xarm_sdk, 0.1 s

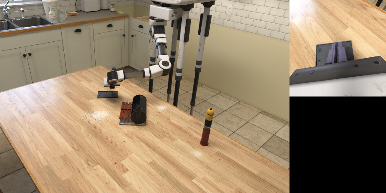R 678 -6 71, -38 -63 -68, -86 52 0, 6. Base. Camera 1571 1298 891, -60 -63 -50, -74 67 4
arm.set_servo_cartesian([678.4, -5.7, 71.0, -179.8, -47.0, -121.2])
arm.set_gripper_position(48)
base.move(0.0, 0.0, 0.0)

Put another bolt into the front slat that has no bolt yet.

arm.set_servo_cartesian([661.9, 30.8, 91.3, -179.8, -38.0, -120.6])
arm.set_gripper_position(30)
